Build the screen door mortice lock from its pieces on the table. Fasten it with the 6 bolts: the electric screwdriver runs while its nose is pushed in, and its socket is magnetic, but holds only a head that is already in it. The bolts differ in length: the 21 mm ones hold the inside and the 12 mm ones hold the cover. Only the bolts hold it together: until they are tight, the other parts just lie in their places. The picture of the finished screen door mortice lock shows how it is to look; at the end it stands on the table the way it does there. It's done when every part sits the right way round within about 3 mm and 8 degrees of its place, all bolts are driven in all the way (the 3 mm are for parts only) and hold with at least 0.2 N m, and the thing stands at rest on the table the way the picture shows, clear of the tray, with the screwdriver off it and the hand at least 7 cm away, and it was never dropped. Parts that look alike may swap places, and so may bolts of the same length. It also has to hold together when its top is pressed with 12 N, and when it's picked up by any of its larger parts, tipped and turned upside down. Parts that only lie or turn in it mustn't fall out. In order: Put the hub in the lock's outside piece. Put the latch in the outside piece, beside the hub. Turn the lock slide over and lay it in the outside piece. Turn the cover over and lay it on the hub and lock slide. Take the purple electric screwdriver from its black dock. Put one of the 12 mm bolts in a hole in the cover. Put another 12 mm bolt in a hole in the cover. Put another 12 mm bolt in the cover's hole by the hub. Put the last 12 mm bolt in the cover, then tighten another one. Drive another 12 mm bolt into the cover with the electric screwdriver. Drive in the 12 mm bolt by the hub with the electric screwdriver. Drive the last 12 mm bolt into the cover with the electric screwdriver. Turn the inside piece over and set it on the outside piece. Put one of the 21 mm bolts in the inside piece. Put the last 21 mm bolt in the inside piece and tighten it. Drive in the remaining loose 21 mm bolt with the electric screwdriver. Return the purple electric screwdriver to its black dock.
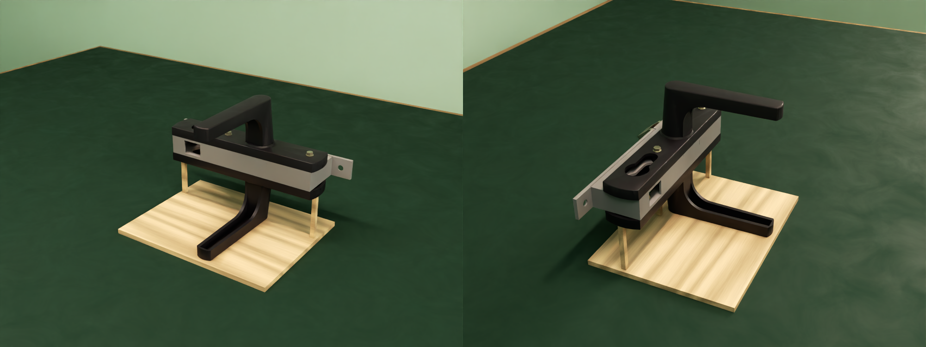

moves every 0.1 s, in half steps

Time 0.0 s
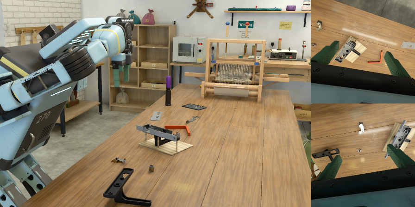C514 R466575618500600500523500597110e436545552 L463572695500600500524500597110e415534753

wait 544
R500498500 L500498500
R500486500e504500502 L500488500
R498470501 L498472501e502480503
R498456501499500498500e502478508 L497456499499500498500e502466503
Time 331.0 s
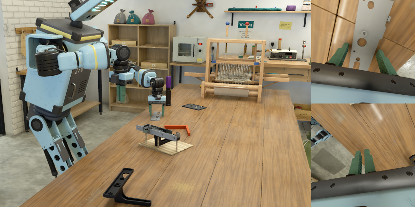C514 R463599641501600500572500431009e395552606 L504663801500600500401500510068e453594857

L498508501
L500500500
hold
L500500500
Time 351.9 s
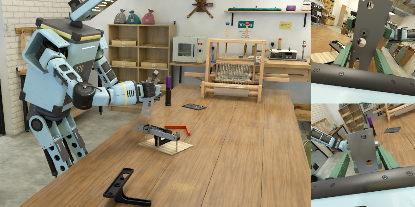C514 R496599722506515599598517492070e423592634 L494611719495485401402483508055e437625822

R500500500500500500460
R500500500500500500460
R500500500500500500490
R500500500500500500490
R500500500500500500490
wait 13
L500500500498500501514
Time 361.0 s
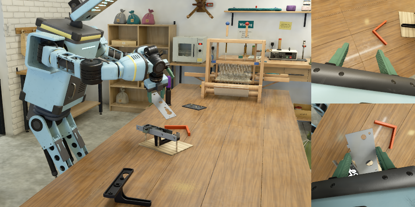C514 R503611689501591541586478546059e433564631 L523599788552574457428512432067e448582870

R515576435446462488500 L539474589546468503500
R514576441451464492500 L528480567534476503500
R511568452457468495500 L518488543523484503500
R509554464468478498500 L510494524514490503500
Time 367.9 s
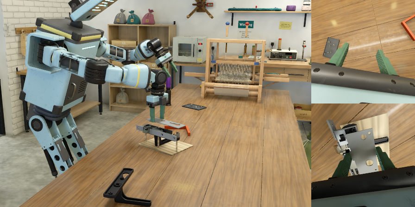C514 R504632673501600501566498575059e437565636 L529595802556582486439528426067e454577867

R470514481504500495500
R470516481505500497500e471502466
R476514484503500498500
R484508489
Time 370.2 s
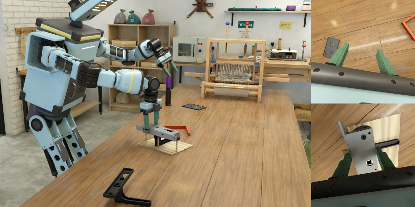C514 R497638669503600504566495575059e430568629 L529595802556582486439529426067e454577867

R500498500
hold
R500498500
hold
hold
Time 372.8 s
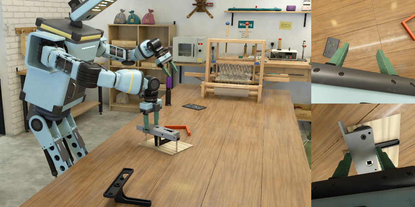C514 R497638669503600504566495575059e430568629 L529595802556582486439528426067e454577867

R499500498
hold
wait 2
Re495522503
hold
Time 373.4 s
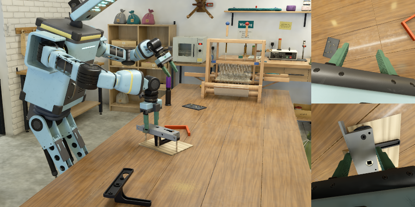C514 R497638669502600504566496575059e430570629 L529595802556582486439528426067e454577867

hold
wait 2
R499500498498502501500
R497500499
R497500499497502502500
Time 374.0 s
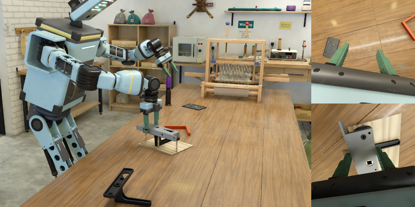C514 R497638669502600503566496575059e429571630 L529595802556582486439528426067e454577867

hold
hold
R499502498
hold
R501500497
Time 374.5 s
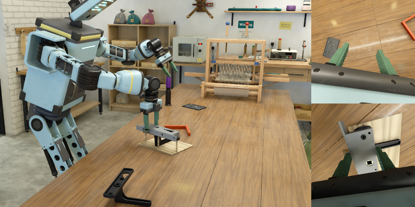C514 R497638669502600502566497575059e430571630 L529595802556582486439528426067e454577867

hold
hold
R501500497498502501500
hold
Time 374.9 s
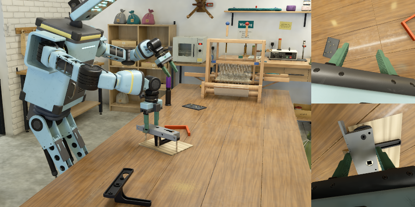C514 R497639668501600502566498575059e430571631 L529595802556582486439528426067e454577867

R499500498
hold
R499500498498502501500
R497500499
hold
R500500500498502501500
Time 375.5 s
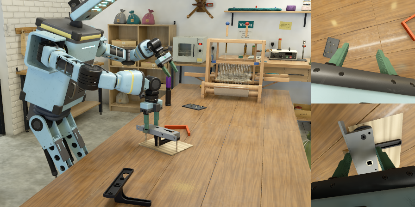C514 R497639669501600501566499575059e430571631 L529595802556582486439528426067e454577867

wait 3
R499500498
hold
hold
Re498518504
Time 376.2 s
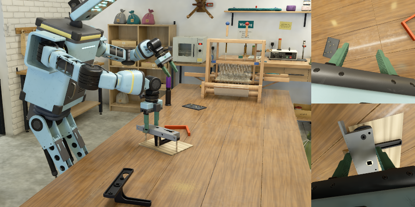C514 R497639669500600500566500575059e431571631 L529595802556582486439528426067e454577867

hold
hold
hold
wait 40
R500502500501500502514
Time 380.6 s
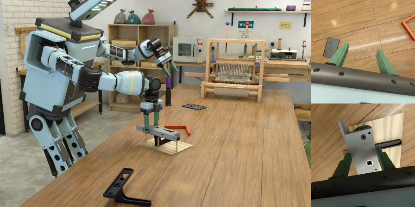C514 R497639668500600500566500575059e430573632 L529595802556582486439528426067e454577867

R500502500501500502508
hold
hold
hold
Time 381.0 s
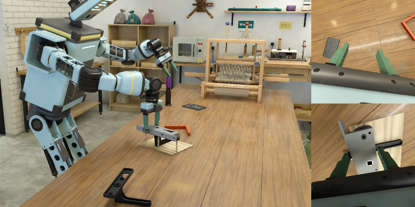C514 R497639668499600501566500575067e430573632 L529595802556582486439529426067e454577867

hold
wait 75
R500498500
R500494500
R500484500
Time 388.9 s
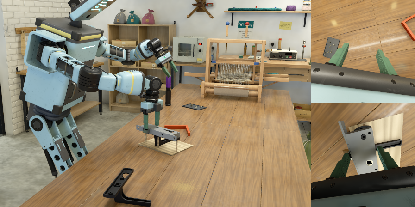C514 R497638668499600501566500575067e430573632 L529595802556582486439529426067e454577867

R499472503
R498460508500502500500
R496450521500504500500
R494444536500506500503
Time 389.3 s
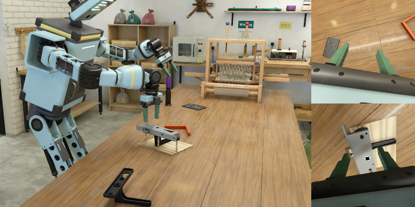C514 R497629672500600501568500574067e431569631 L529595802556582486439529426067e454577867

R492444556500508500500
R489446572500510500500
R489448583500510500500
R489450588500512500500
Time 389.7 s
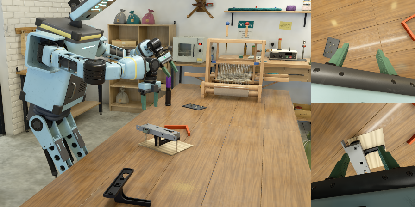C514 R494617687500600501573500568070e435565635 L529595802556582486439529426067e454577867

R489452591498512501500
R488452589500512500500
R487452592500512500500
R486454590500514500500
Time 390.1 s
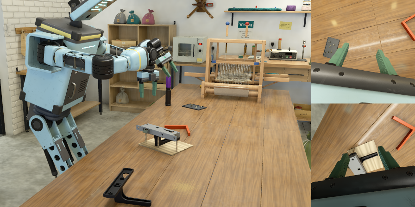C514 R492607707500600500579500561070e443561645 L529595802556582486439529426067e454577867

R488454589500514500500
R488454586500512500500
R490460576500510500500
R492468561502508499500
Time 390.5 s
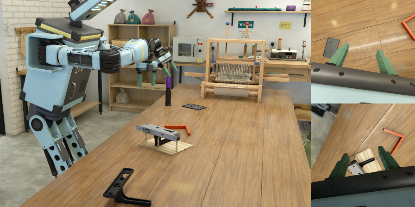C514 R490598724500600500584500554070e449557658 L529595802556582486439529426067e454577867

R494478541502506499500
R497486525
R498492513500502500500e505486509
R500496504
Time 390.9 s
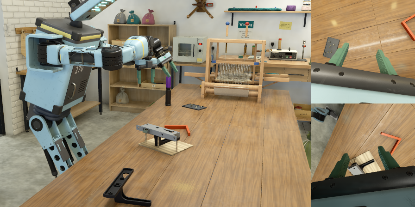C514 R489595729501600500586499552070e451554663 L529595802556582486439528426067e454577867

hold
hold
hold
hold
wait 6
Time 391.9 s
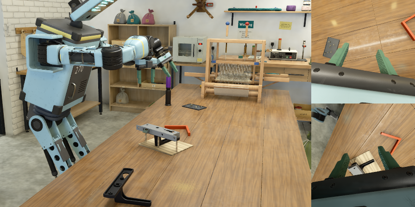C514 R489595729501600500585499552070e451553663 L529595802556582486439529426067e454577867

B500502500
B500505500
B500507500
B500509500
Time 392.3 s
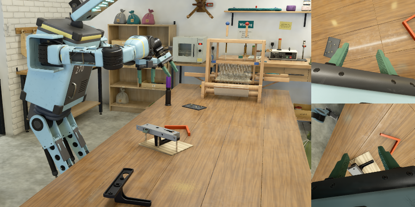C514 R489595731501600500586499552070e452553665 L530595804556582486439529426067e454577868

B500512500
B500514500
B500516500
B500519500
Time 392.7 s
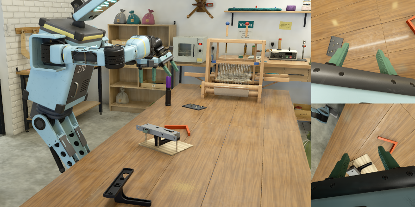C514 R491595737501600500585499552070e453553670 L531595810556582486439529426067e456577874

B500521500
B500523500
B500525500
B500526500
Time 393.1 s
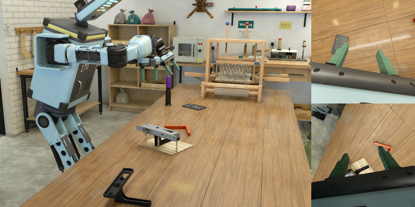C514 R493595747501600500585499552070e455553680 L534595820556582486439529426067e458577884

B500528500
B500530500
B500531500
B500533500
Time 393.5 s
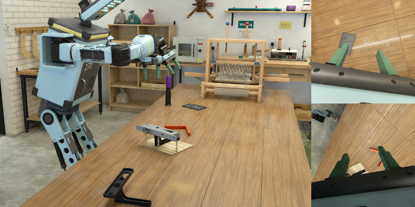C514 R496595760501600500585499552070e458553692 L537595833556582486439529426067e461577896

B500534499
B500536499
B500537500
B500538500
